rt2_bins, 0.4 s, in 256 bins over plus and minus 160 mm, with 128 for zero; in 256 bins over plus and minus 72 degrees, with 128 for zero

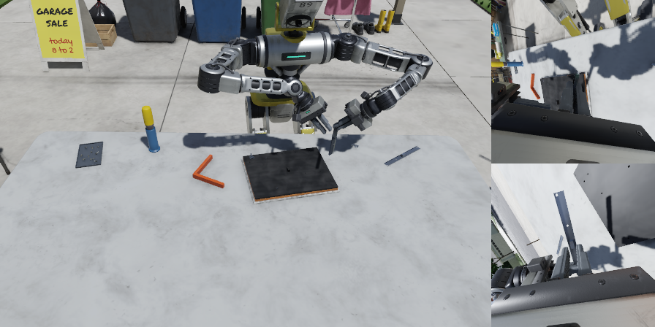R 379 66 163, 28 63 -73, -31 -65 -69, 14. L 330 129 132, -30 -64 -71, 30 64 -71, 4. Base. Camera 1444 -389 978, -74 11 -66, 14 99 0

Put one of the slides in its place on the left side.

0 128 129 127 128 128 128 222 128 128 128 128 128 128 255 128 128 128
